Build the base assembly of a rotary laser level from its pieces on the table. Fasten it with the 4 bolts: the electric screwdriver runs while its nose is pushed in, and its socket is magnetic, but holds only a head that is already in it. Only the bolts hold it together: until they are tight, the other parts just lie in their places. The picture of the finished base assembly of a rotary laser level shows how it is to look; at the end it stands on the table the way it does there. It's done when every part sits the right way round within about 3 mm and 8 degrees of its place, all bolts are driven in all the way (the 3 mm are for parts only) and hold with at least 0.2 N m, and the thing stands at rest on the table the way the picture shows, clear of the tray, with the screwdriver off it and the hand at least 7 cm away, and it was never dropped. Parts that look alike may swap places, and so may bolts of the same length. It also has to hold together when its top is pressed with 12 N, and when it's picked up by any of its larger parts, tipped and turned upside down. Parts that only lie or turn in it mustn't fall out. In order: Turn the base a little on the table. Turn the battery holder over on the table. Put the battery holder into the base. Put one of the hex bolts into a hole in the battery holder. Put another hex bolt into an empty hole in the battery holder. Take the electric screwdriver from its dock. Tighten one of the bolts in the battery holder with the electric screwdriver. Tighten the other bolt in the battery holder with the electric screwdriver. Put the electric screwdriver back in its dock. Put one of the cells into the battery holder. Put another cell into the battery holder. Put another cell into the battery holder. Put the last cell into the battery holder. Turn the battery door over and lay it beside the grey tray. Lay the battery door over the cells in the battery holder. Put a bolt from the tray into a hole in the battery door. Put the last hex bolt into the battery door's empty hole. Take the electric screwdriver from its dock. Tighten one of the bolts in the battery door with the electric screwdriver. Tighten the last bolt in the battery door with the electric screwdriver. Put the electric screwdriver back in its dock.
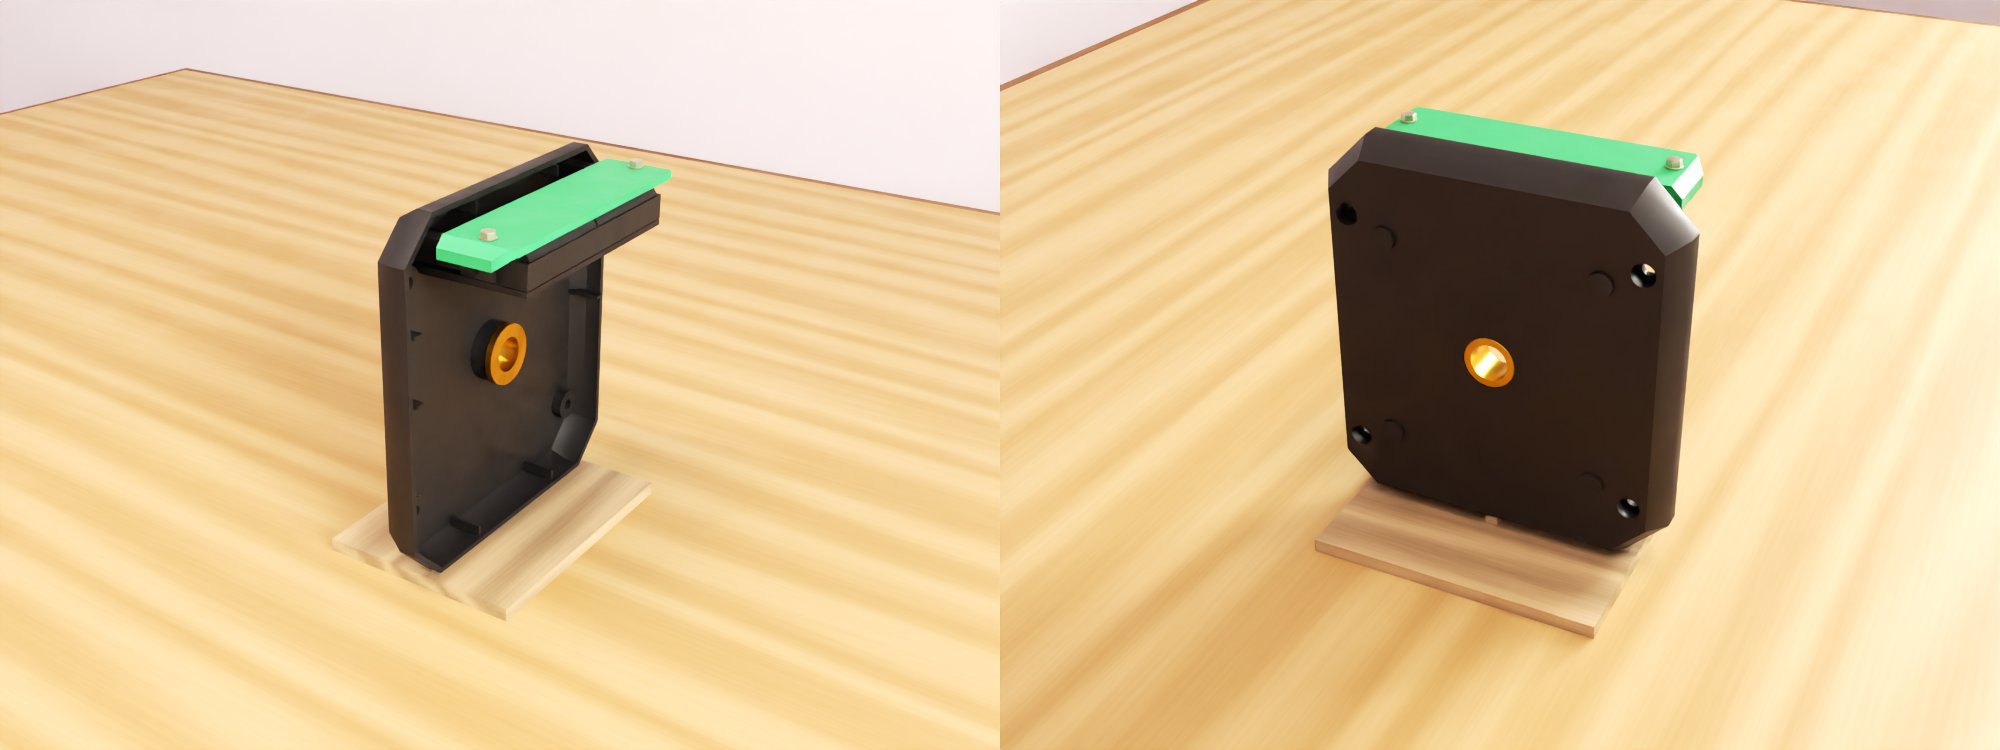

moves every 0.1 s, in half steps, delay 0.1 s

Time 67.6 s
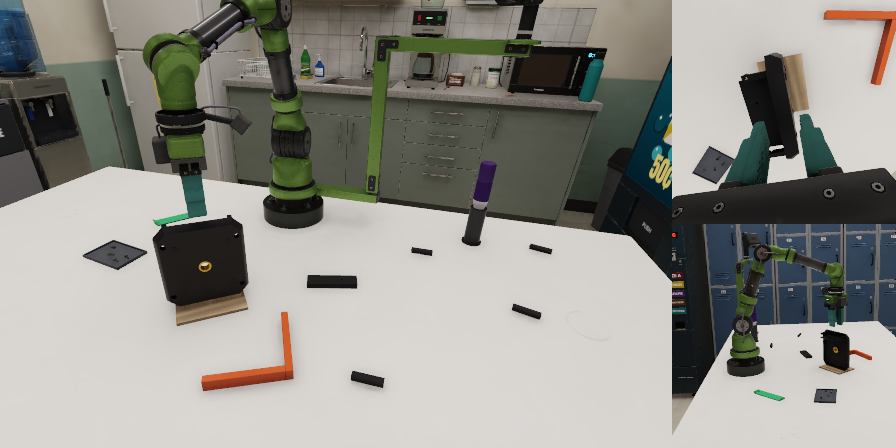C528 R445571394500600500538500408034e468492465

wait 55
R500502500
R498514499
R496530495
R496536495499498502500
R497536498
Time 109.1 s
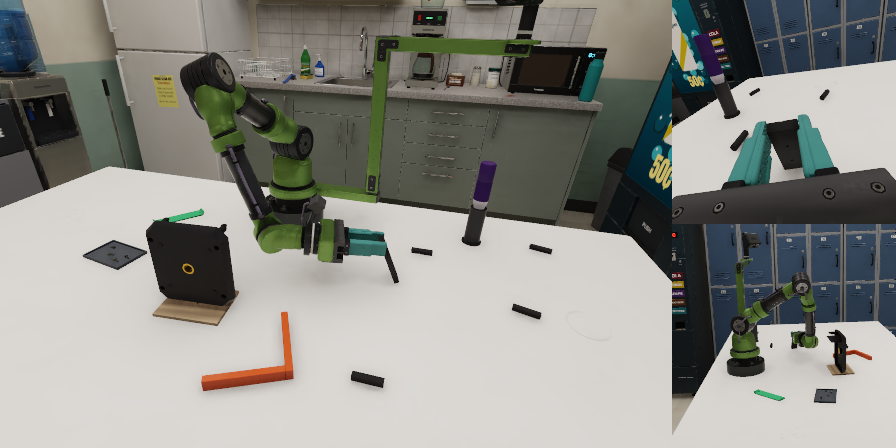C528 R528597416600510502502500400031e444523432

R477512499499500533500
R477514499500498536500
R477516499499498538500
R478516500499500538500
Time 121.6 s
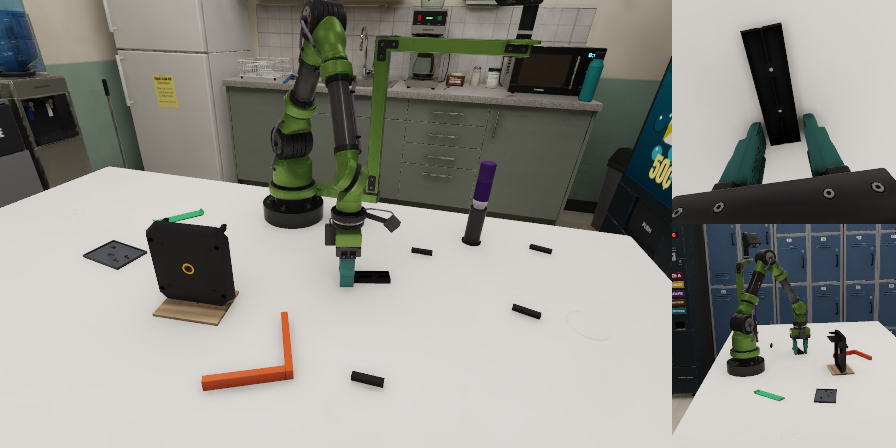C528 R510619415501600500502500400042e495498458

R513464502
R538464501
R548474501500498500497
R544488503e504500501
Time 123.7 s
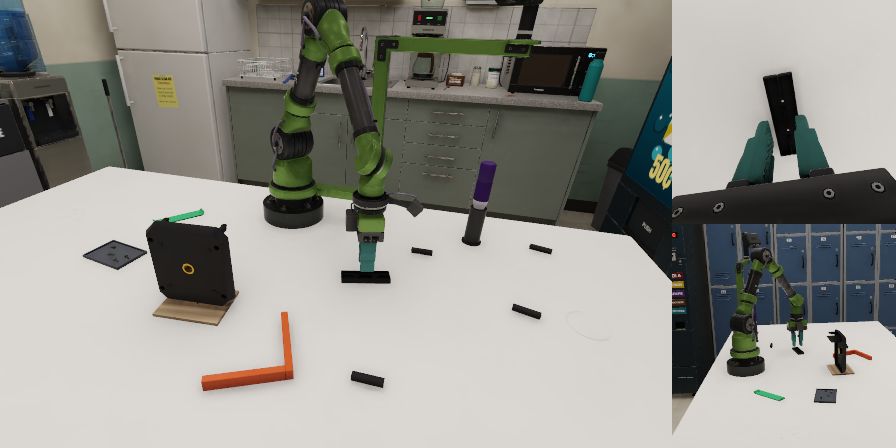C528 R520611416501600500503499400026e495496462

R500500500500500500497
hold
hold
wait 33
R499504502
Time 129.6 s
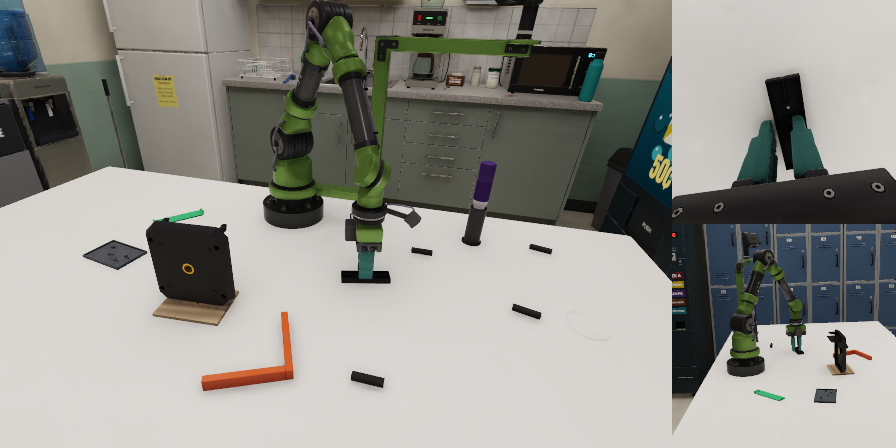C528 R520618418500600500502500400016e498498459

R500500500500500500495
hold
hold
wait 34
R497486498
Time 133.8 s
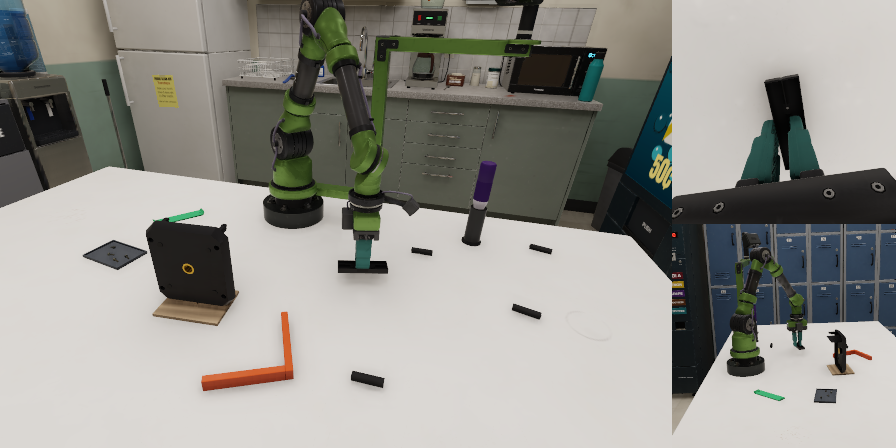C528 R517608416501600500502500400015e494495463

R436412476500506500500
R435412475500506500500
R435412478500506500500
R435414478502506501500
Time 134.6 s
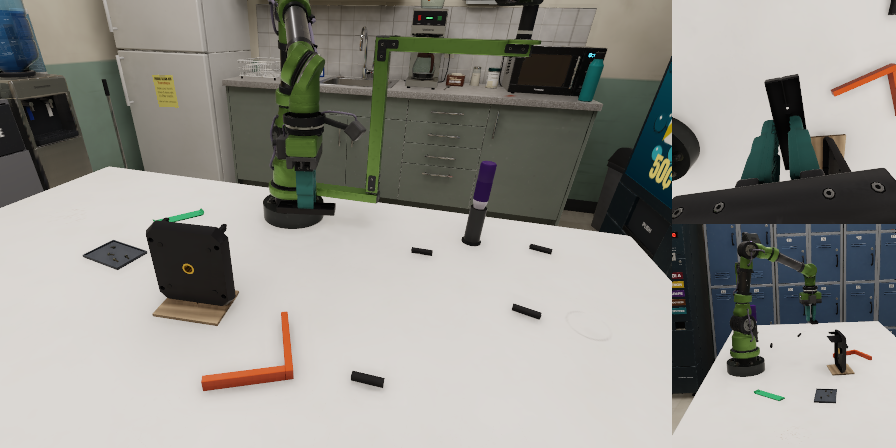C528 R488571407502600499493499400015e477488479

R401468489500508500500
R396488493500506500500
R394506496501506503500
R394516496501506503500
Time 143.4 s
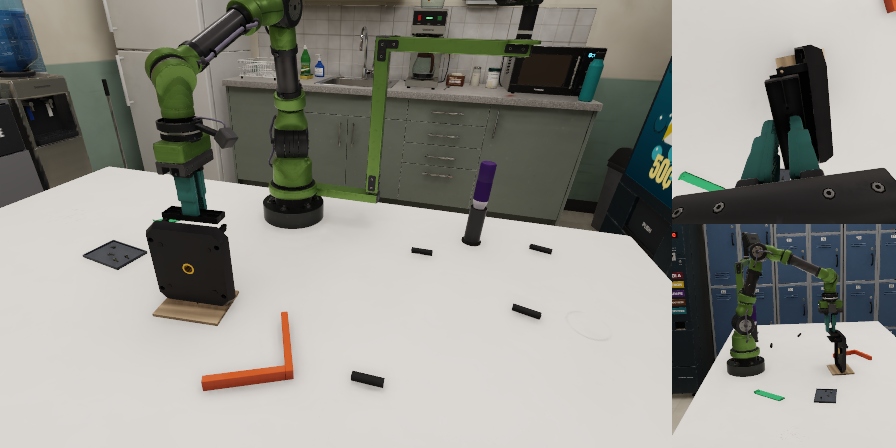C528 R441575402501600499483499401015e472491467

R499510497499498494500
R501508498
R499506502
R496502502
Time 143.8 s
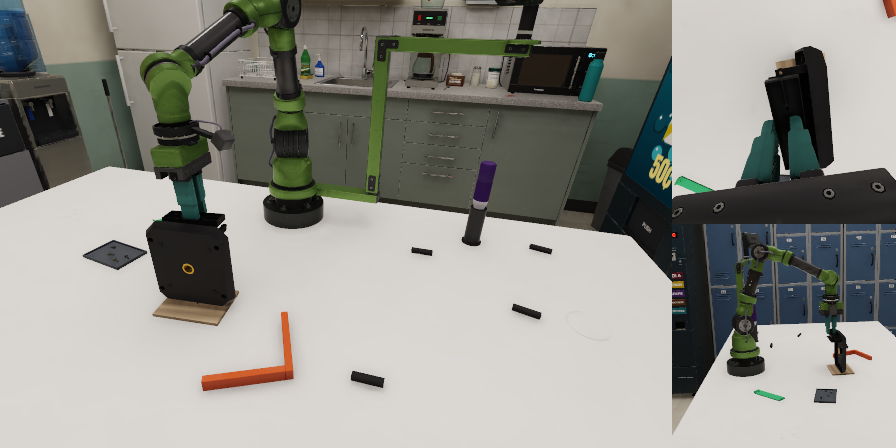C528 R441577402504600499484500401015e472491466

R497502501
R497502501
R497504501
R499506502
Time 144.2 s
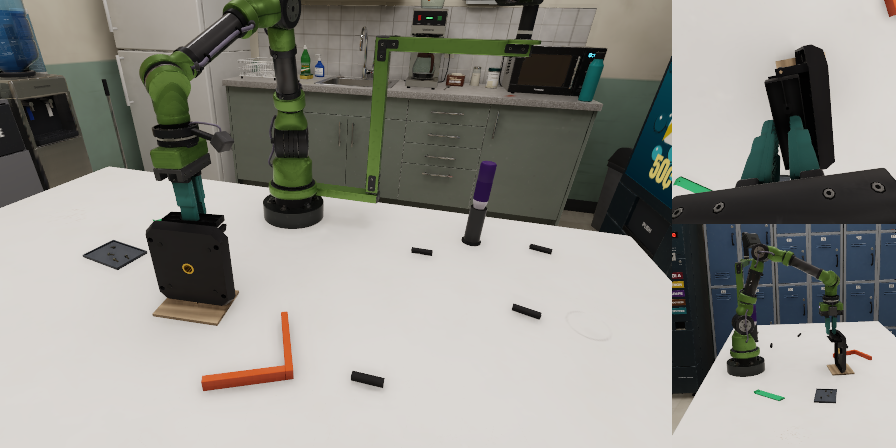C528 R440578402504600499484500401015e472491466

R500504500
hold
hold
R500500500
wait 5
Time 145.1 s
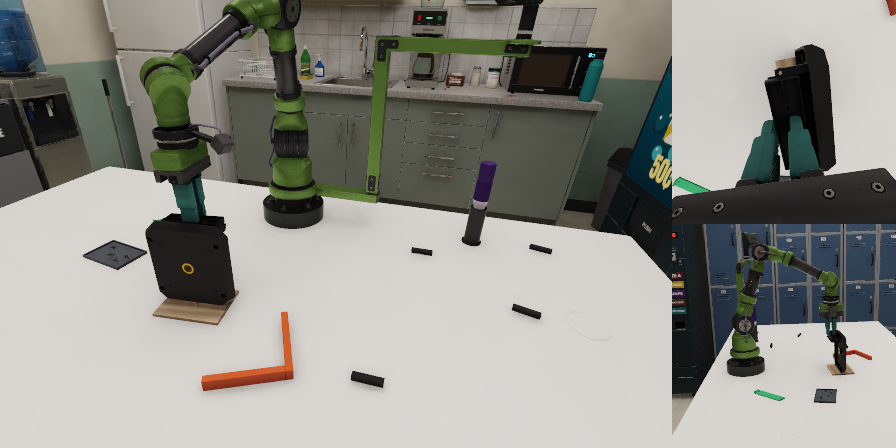C528 R440579402504600499484500401015e472491466

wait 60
R500502500501500503500
R498504499503500507500
R498506499
R500508500501500503500
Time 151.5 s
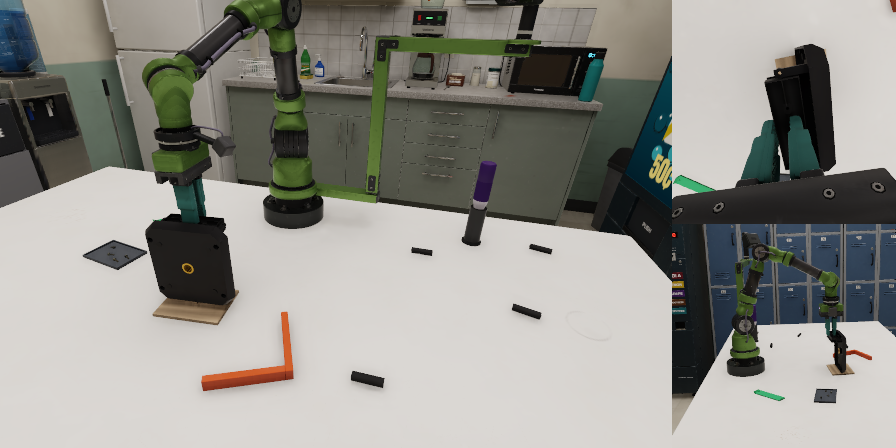C528 R440579402502600500484500401015e472492465

R500510500
R500510500
R500510500
R499510502
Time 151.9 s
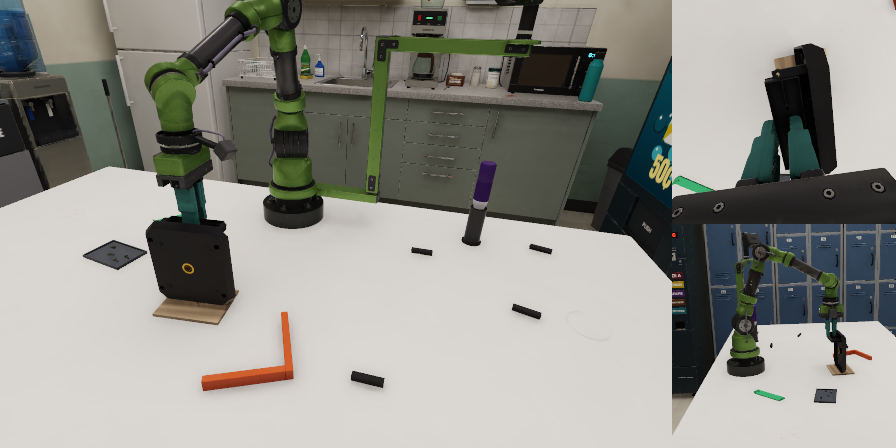C528 R440581402501600500484500401015e472492465

hold
hold
hold
hold
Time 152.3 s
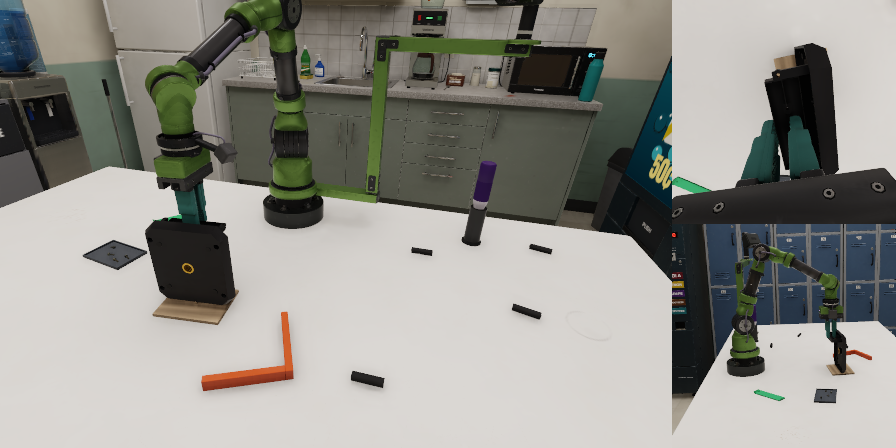C528 R440581402501600500484500401015e472492465

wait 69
R500502500500498500500
hold
hold
hold
R499502502
hold
hold
hold
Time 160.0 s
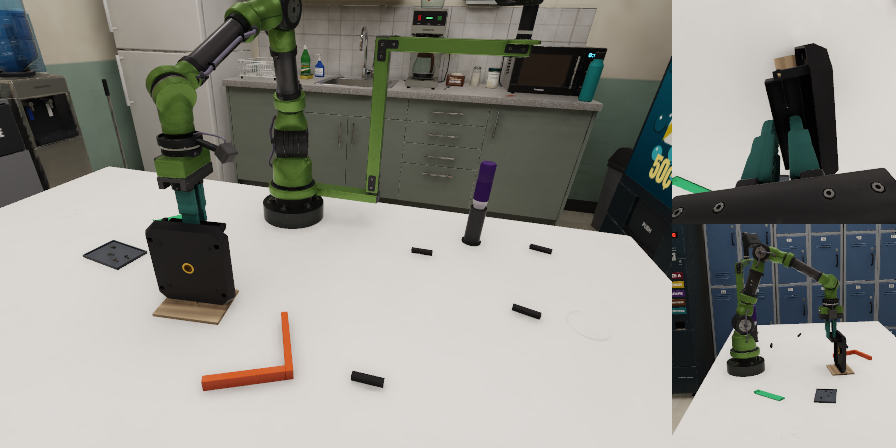C528 R440581402501600500485500401015e472492465

hold
hold
hold
hold
hold
hold
hold
hold
hold
hold
hold
hold
hold
hold
hold
hold
R500502500
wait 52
R499502502500498500500
R501502503
hold
hold
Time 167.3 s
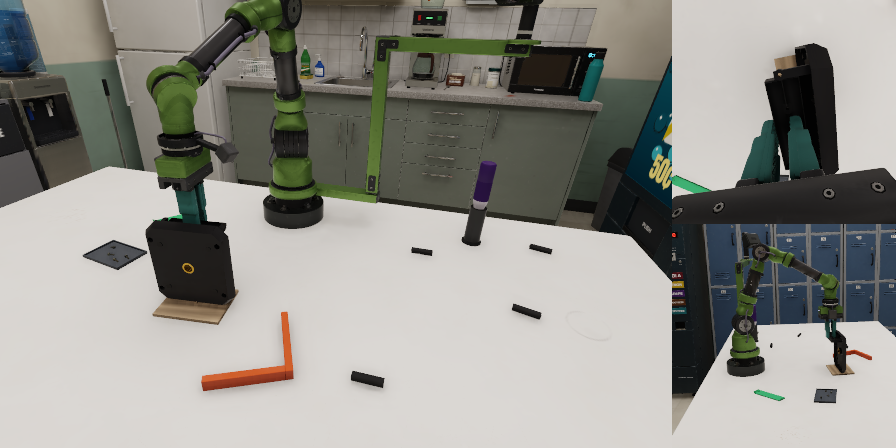C528 R440581402501600500486500401015e472492465

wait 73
R500502500500500500515
R500502500500500500504
R500500500
R500494500
R500486500
R501482498500500500495
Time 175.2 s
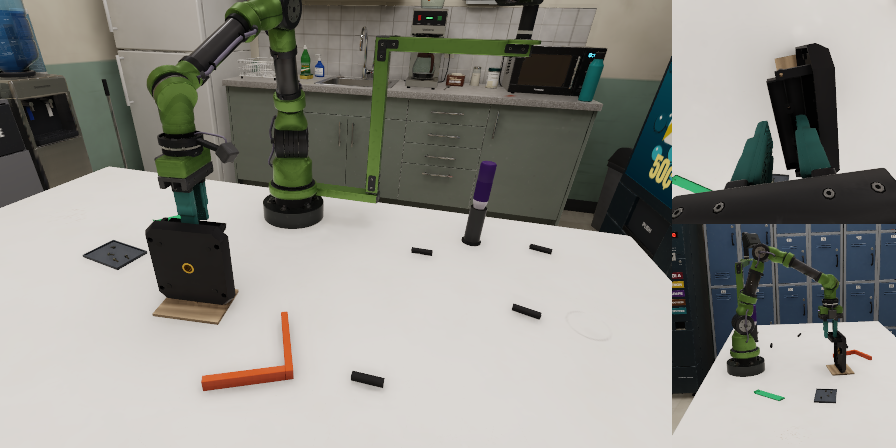C528 R440581403501600500486500401025e472491466

R499486497
R500492500
hold
R500500500500500500495
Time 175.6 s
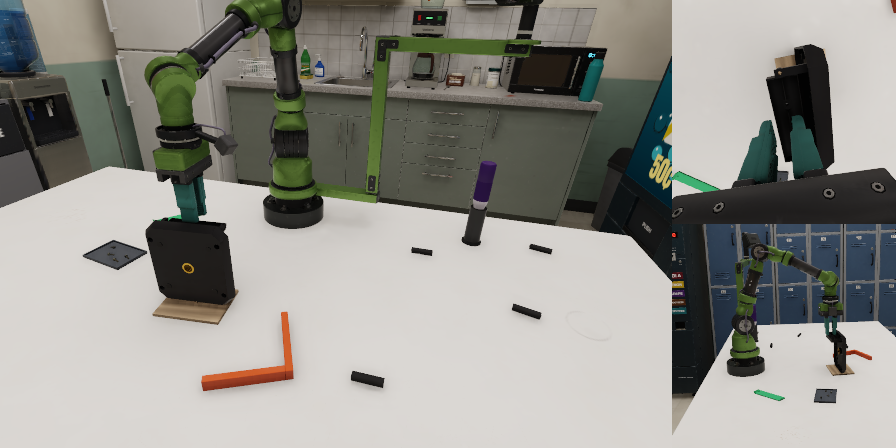C528 R440578402501600500486500401024e472491466

hold
hold
hold
hold
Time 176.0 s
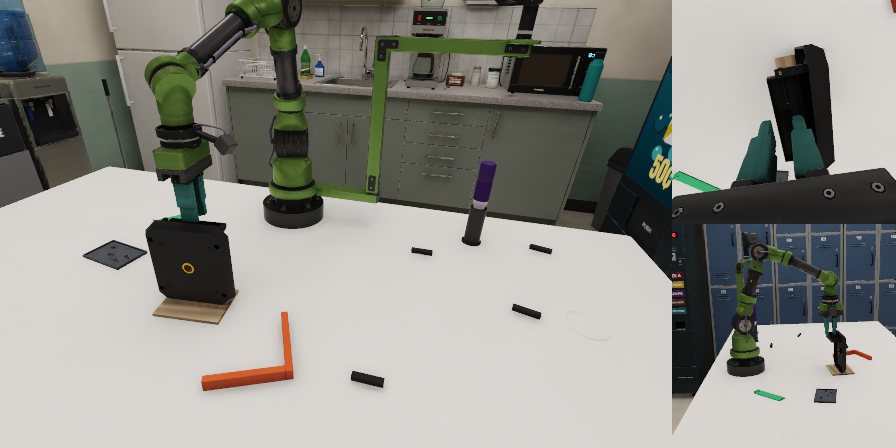C528 R440578402501600500486500401019e472491466

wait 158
R496494502
R488482507
R470478516500502500500
R441486530500506500500
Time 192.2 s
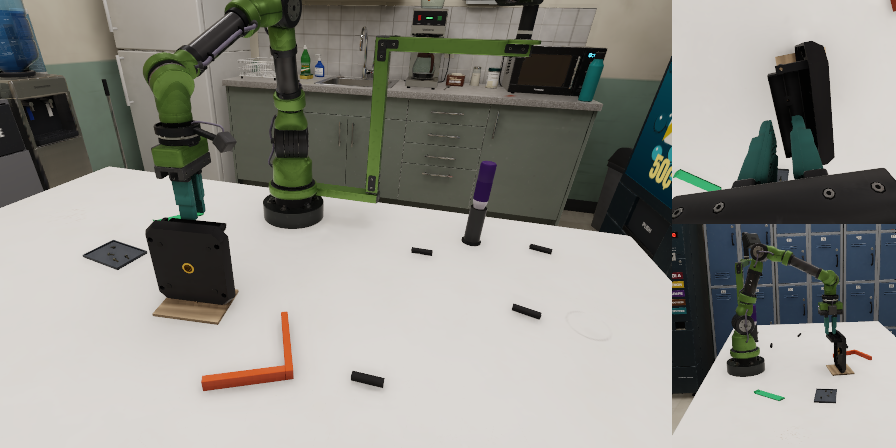C528 R438576403501600500486500401019e472491468

R420496540500510500500
R412502544500510500500
R406510545500510500500
R406518545500510500500
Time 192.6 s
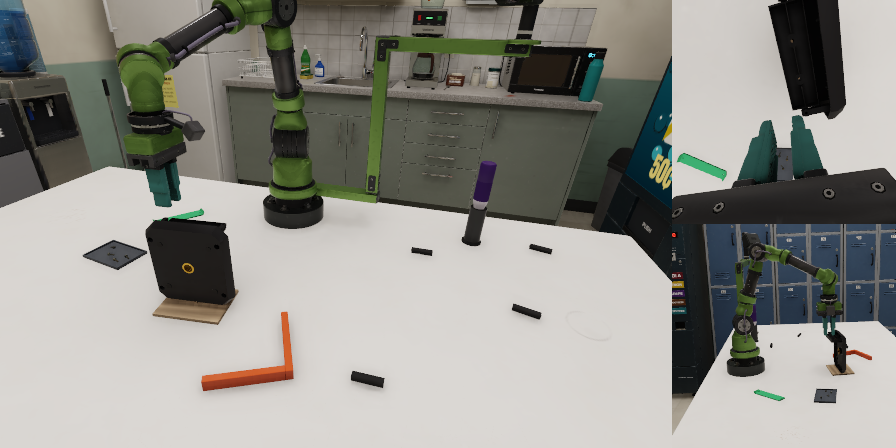C528 R421575412501600499479500402019e467491467

R408526546500510500500
R412536544500510500500
R416546545501510503500
R421554545501510503500
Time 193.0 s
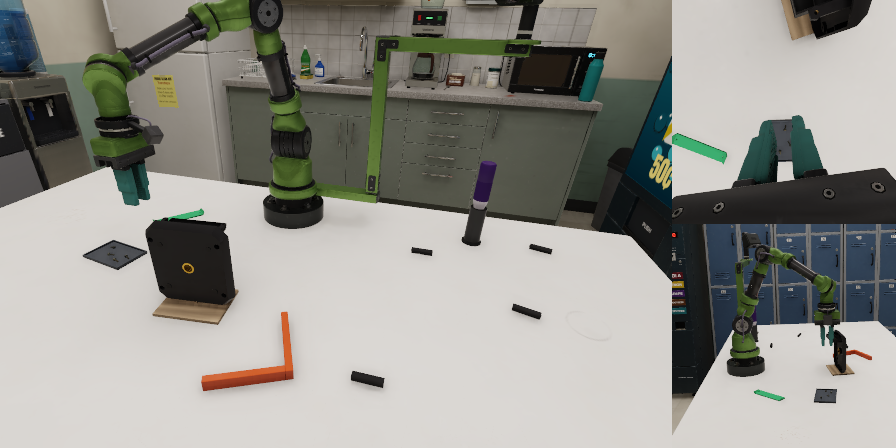C528 R403580421501600499473500404019e462494462

R424558545500510500500
R426560542500510500500
R427562540499508502500
R426564542499508502500
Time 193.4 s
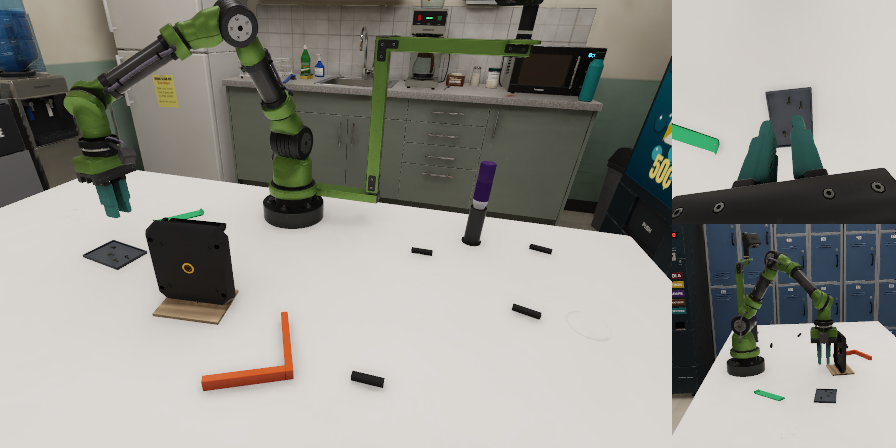C528 R386593430501600500465500406019e451500454

R433562539499510502495
R447562529501508503500
R463556519
R480546508500502500500
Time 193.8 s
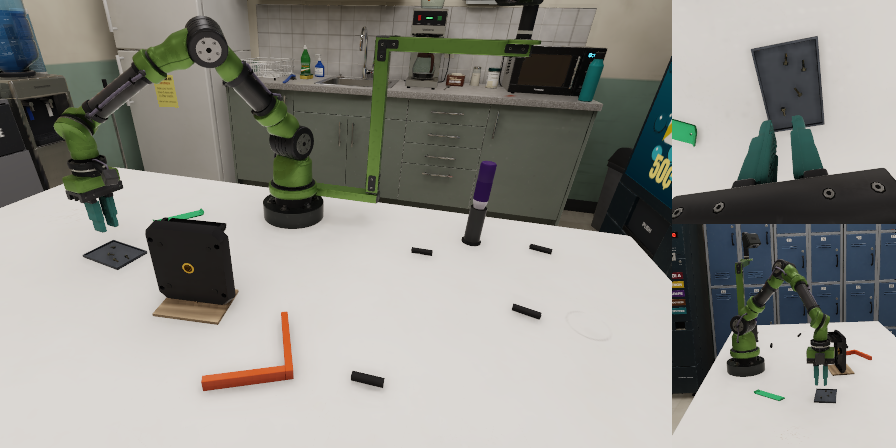C528 R372607438500600499460500409019e437509450

R494530501
R499514497
hold
R500500500
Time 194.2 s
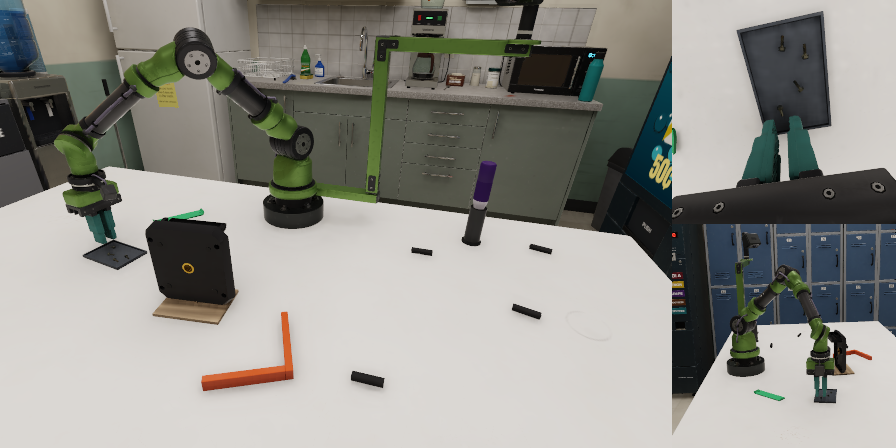C528 R369614439500600500459500409014e433513449

R502500501500500500503
hold
hold
R500500500500500500496
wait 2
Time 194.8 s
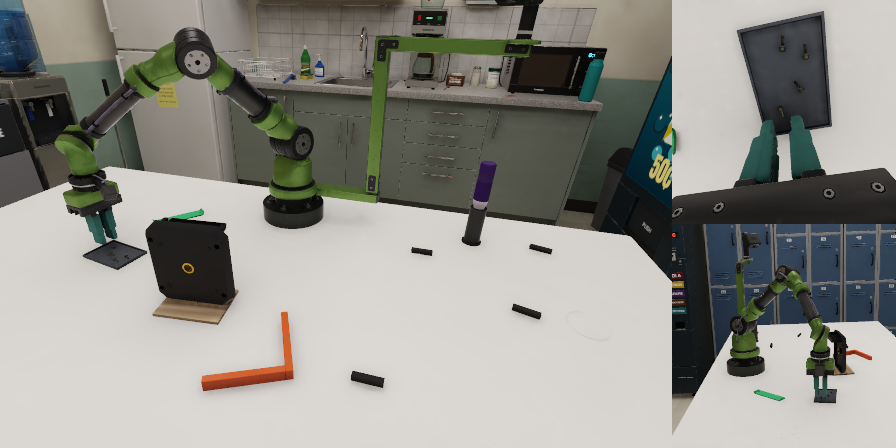C528 R369614439500600499459500409017e433513449

R500500500500500500506
hold
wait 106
R503500499
R516502494500498500500
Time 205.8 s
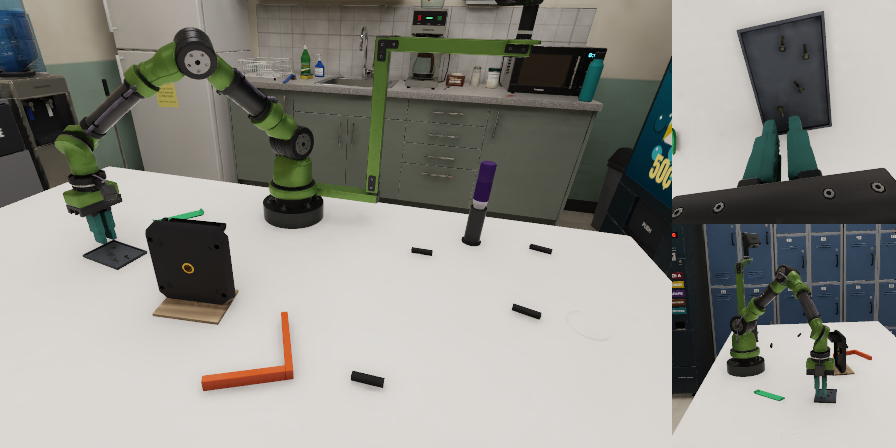C528 R370614439500600499459500409013e433513449

R529506489500494500500
R533512486500494500500
R528516487500496500500
R516518491
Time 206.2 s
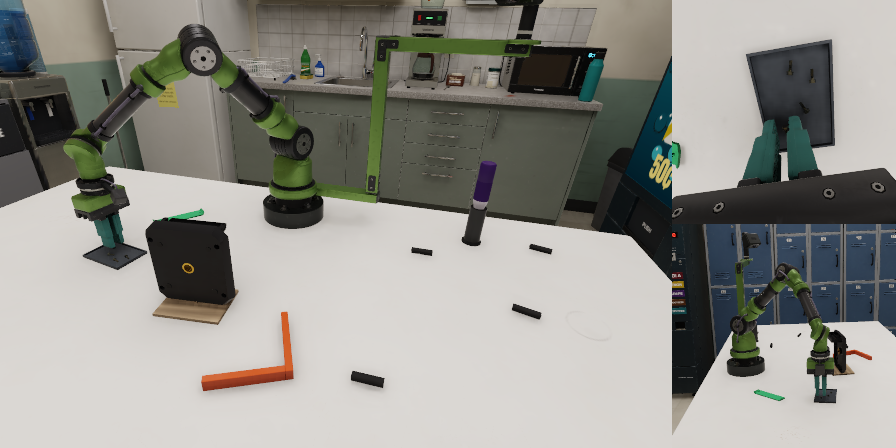C528 R376616437500600499462500407013e437511448

R505514496
R502508501
hold
hold
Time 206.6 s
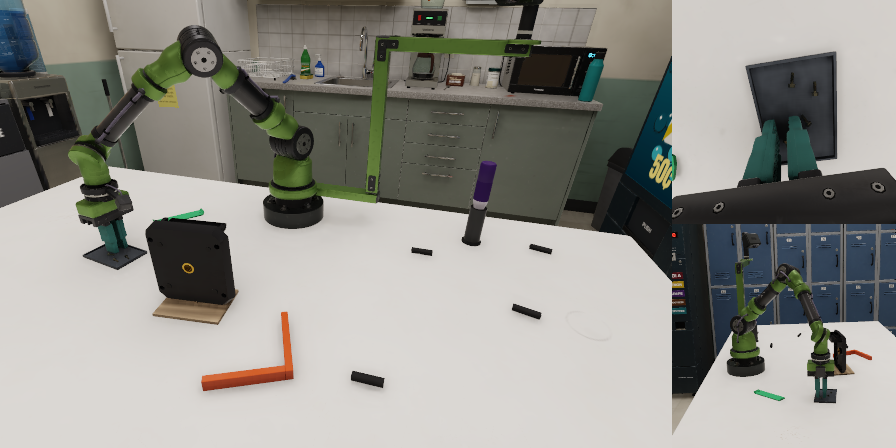C528 R377618436500600499462500407013e436512447

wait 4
R500502500
hold
R500504500
hold
hold
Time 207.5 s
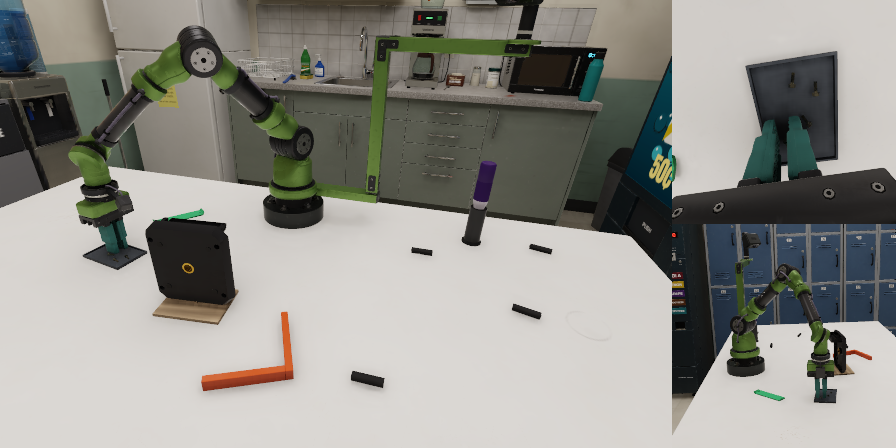C528 R377619436500600499462500407013e436512447

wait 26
R500502500500500500495
hold
R498500499
R498500499500500500504
hold
R500500500500500500497
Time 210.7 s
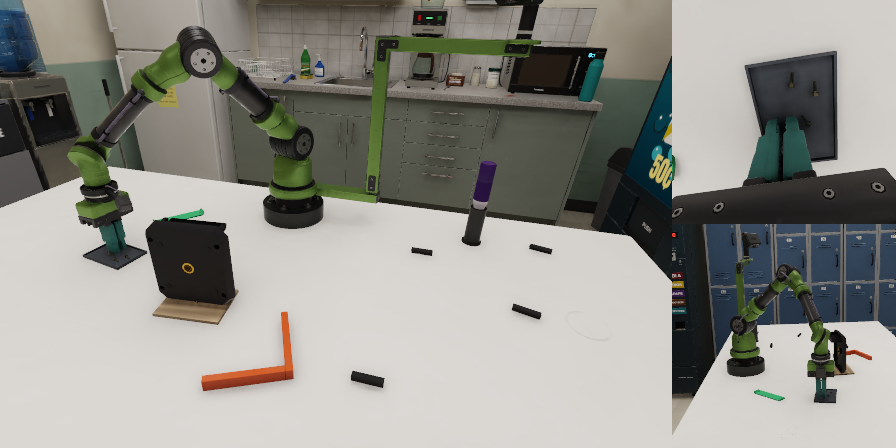C528 R376619436500600500462500407007e436512447

hold
hold
R500500500500500500504
hold
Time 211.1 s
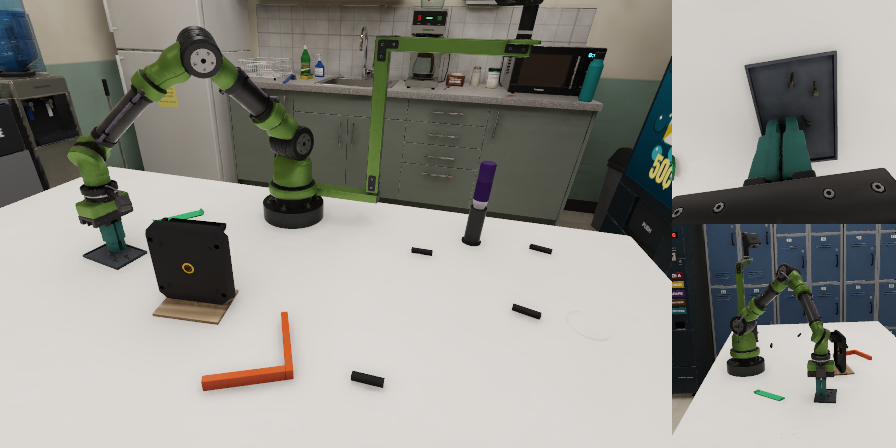C528 R376619436500600500462500407006e436512447

R500500500500500500504
hold
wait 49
R500488500
R503472499
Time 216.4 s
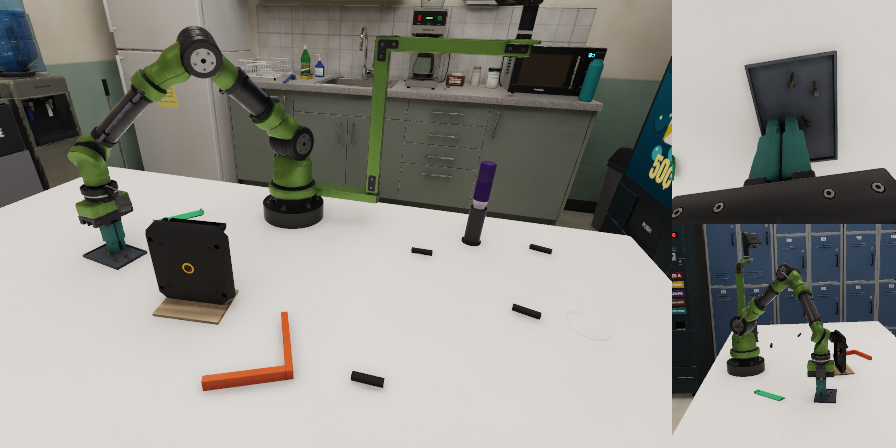C528 R376618436500600500462500407006e436512447

R507456497498498499500
R510444492498498496500
R522436486495498487500
R536432479492494476500
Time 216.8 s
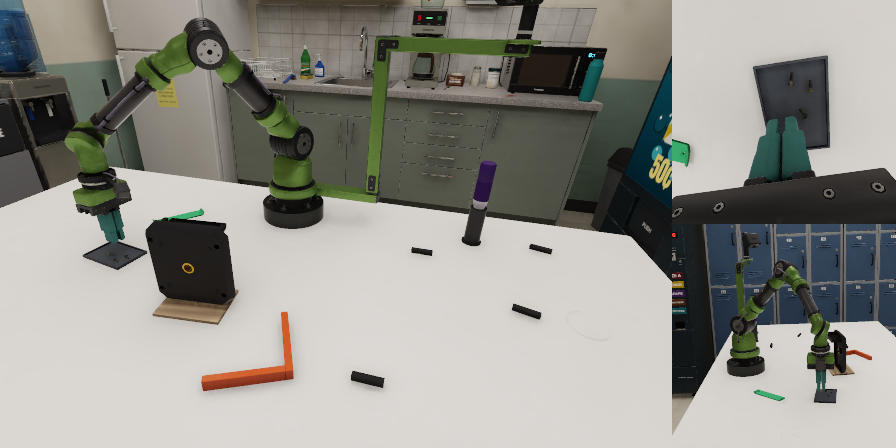C528 R378610436501600499463499407006e440508450

R545430473490492469500
R551430467489492466500
R552428465489492466500
R550426466489492466500
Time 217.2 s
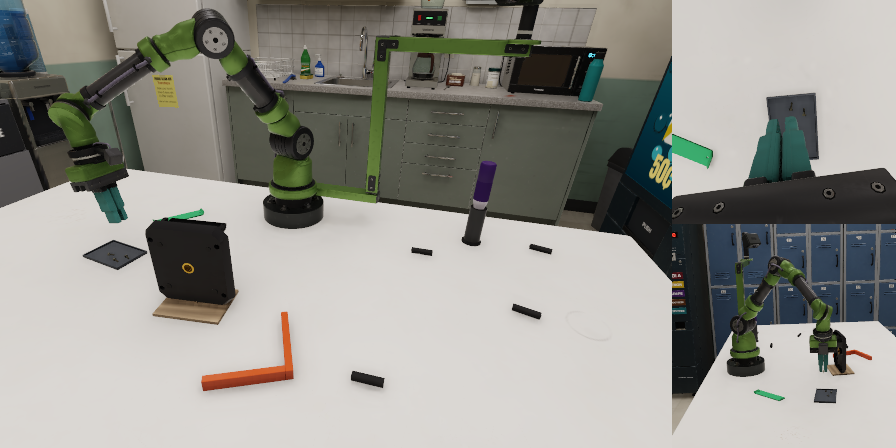C528 R388593429525597492469500405006e441504456

R550426469490494464500
R553426468490494464500
R555434465490492464500
R557444462490492464500
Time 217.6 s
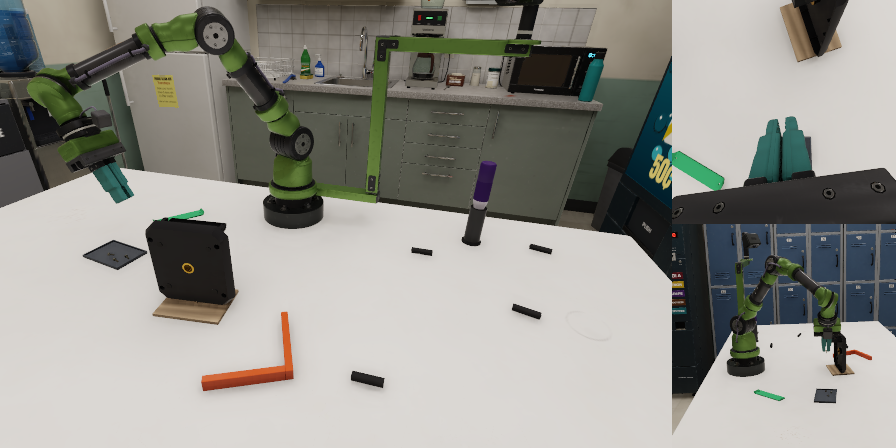C528 R398578423546588487473500404006e440503458

R561454459492492466500
R565464457492492466500
R569476455493492464500
R571484452493492464500
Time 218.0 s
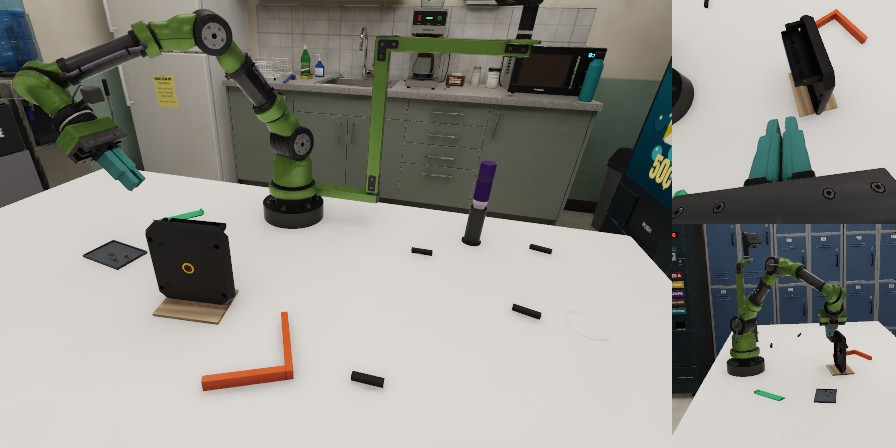C528 R413567413570570486480500402006e438505457

R570494453494494467500
R563502461494494469500
R552514470496496478500
R543524479499498487500
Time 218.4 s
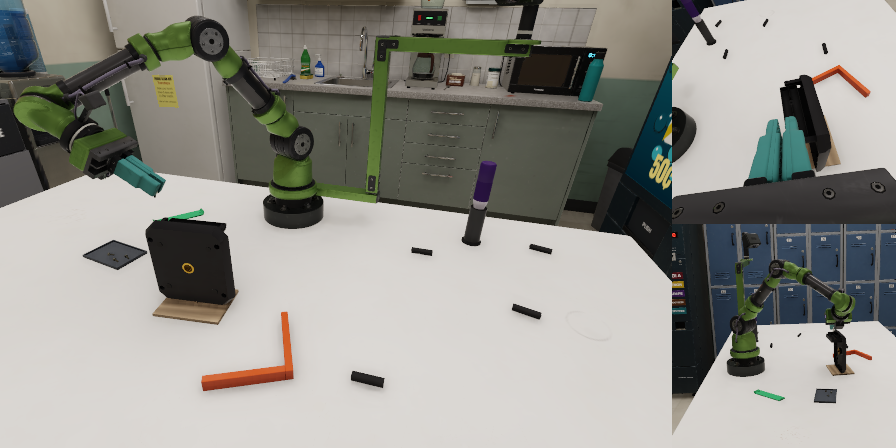C528 R426566405584553487485500401006e437507454

R535530488
R523528494
R514518497
R506508499
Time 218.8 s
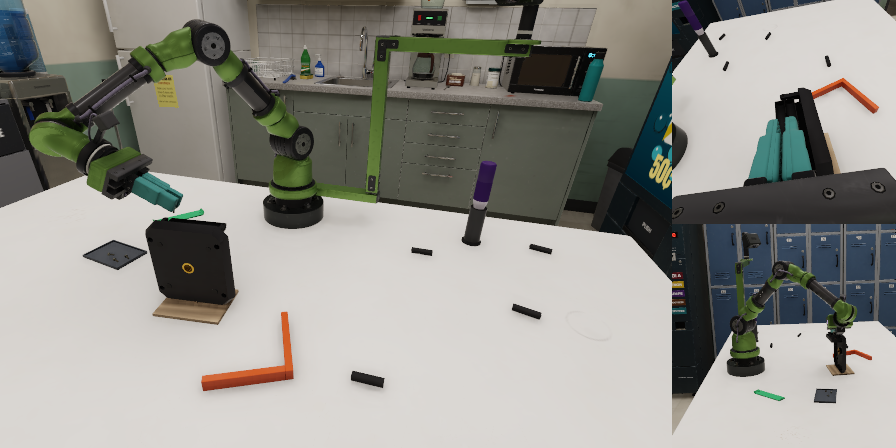C528 R434572401587548487485500401006e439508450

hold
hold
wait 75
R500502500
R504508498
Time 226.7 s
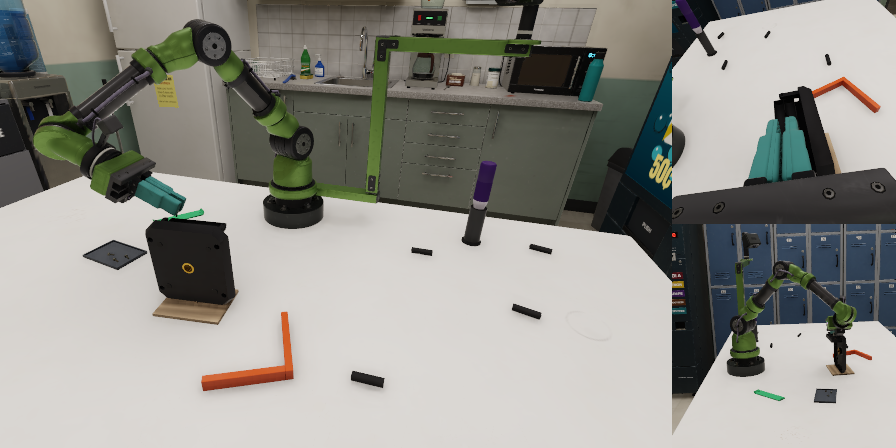C528 R435573401587548487485500401006e439508450

R509516497
R512518496
R509516497
R507512497
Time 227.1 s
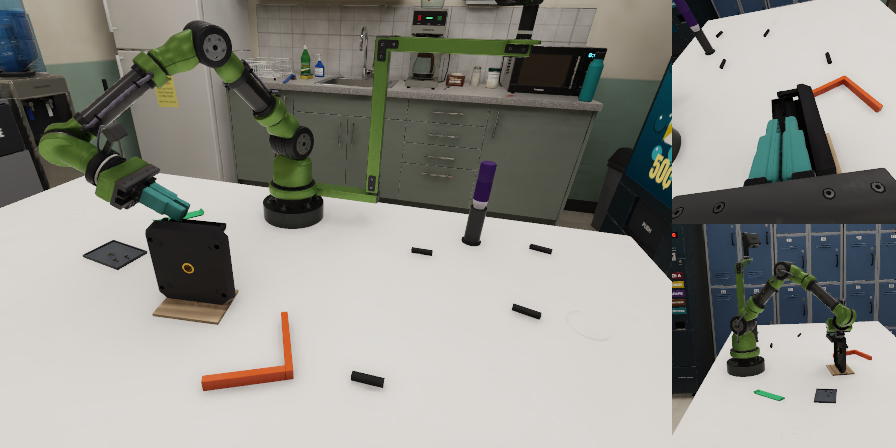C528 R437576401587548487485500401006e439509449

R503508499
R500504500
hold
hold
hold
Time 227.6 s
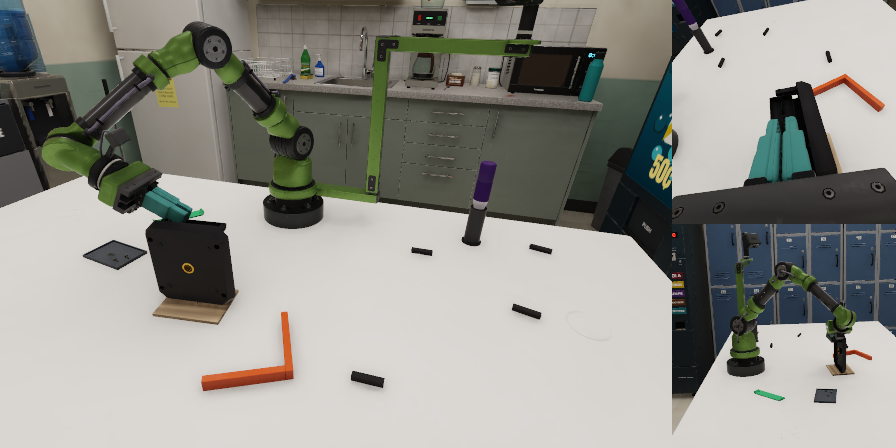C528 R437577400587548487485500401006e440509448

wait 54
R500502500
hold
R502502501
R502502501
R500502500
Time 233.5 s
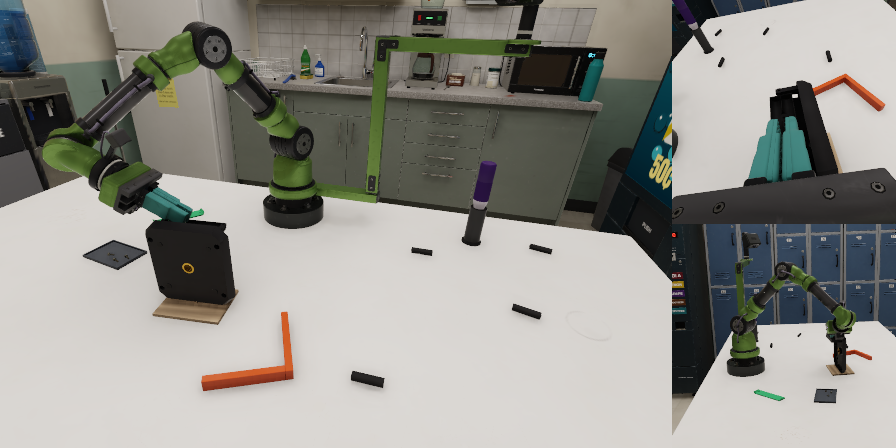C528 R437578401587548487485500401006e440509448

hold
R500502500
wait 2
R501502498
hold
R503500499
R503500499498500499500
R503500499498500496500
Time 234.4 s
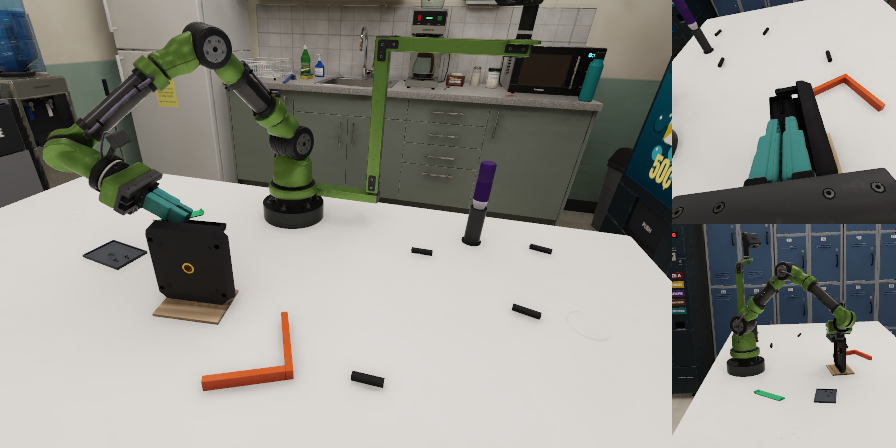C528 R438578400587548487485500401006e440509448

R500500500499500494500
R500500500498500492500
R499500502498500489500
R497500501499500487500
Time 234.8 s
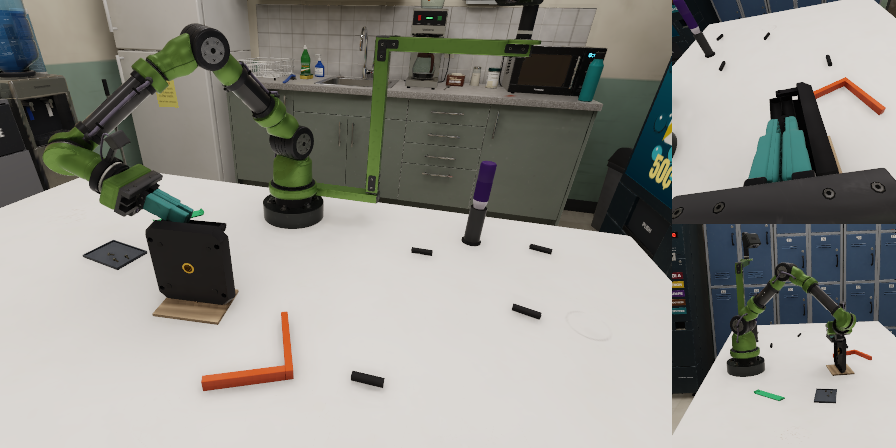C528 R438578400589543487485500401006e437511448

R497500501499500487500
R497500501499500487500
R496500502498500489500
R497500501498500492500
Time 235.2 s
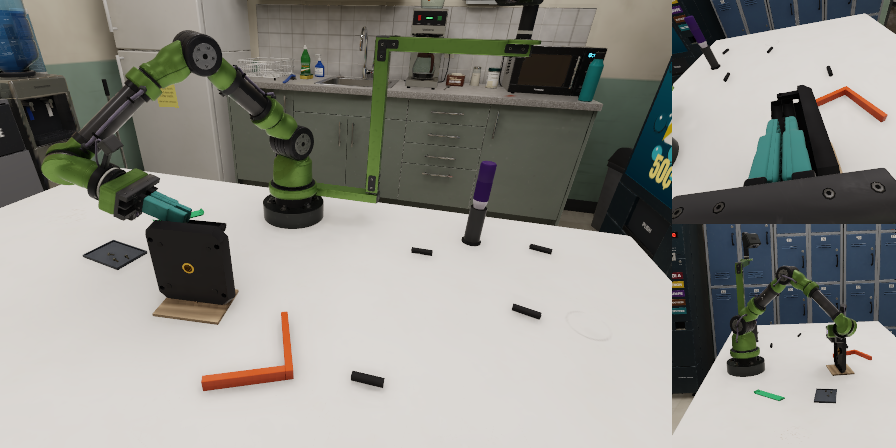C528 R437578401593535486485500401006e434513448

R499500502499500494500
R500502500
R500502500
hold
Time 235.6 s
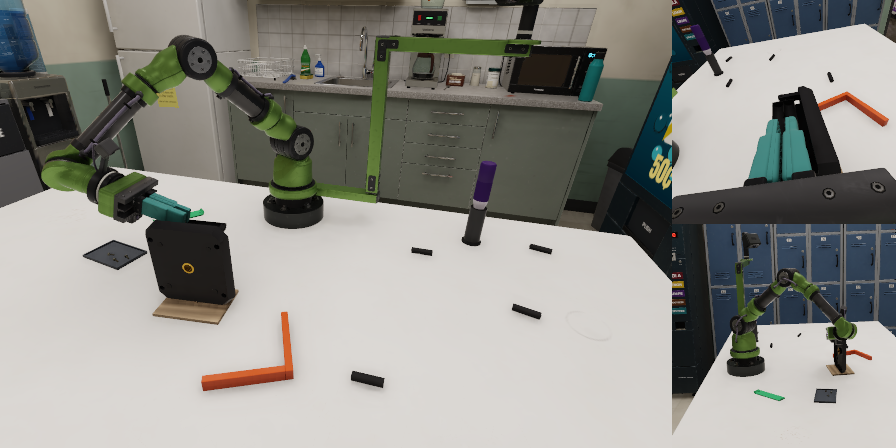C528 R437578401594531486486500401006e432515448

hold
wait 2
Re481500521
hold
hold
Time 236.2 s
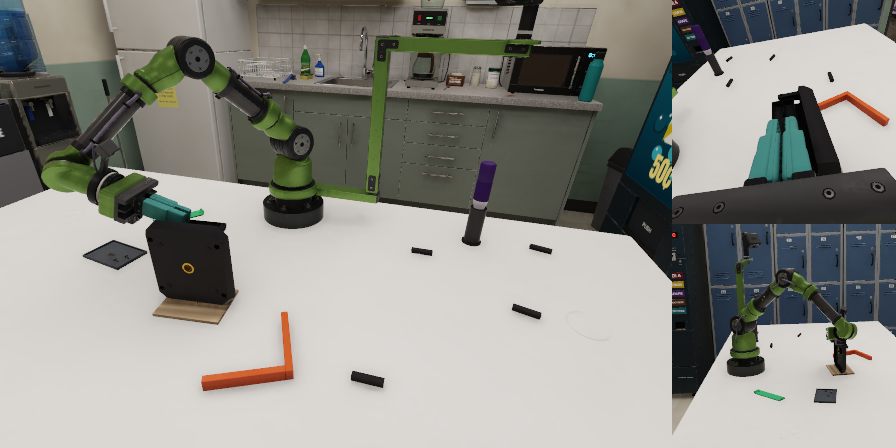C528 R437578401594531486486500401006e430515450

hold
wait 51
R502502501
hold
R500502500
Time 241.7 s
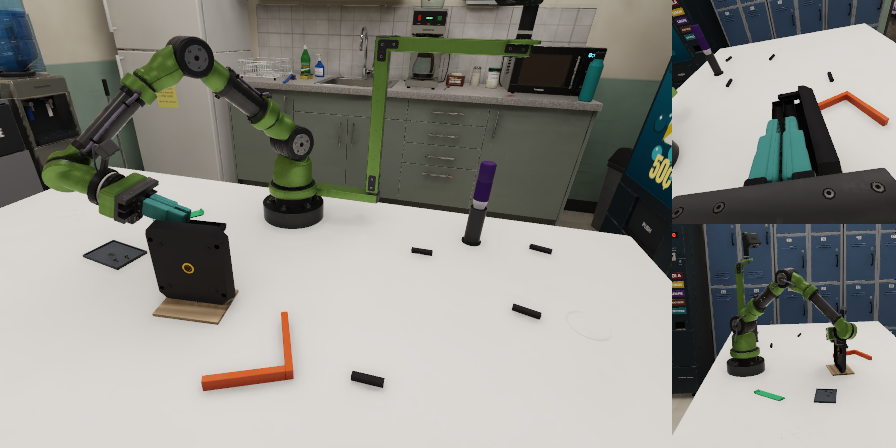C528 R437578401594531486485500401006e430515451

hold
R500502500
hold
hold
R500502500
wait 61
R500498500
R498496499501500498514
